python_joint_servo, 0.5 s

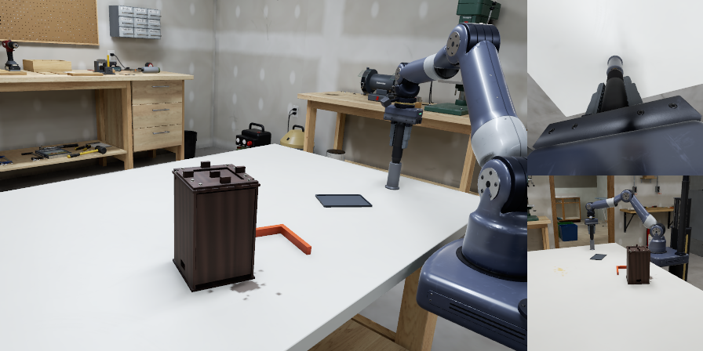R joints 41 48 52 0 80 -130, 493 -379 154, 0 1 -100, 100 -3 0, 33. Torso joints 405. Base. Camera -121 951 436, 64 -71 -29, -73 -68 6
arm.servo_j([0.721, 0.836, 0.912, 0.006, 1.397, -2.265])
arm.gripper.move(0.033)
torso.move(0.405)
base.move(0.000, 0.000, 0.000)

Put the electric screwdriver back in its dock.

arm.servo_j([0.722, 0.831, 0.920, 0.008, 1.386, -2.267])
arm.gripper.move(0.052)
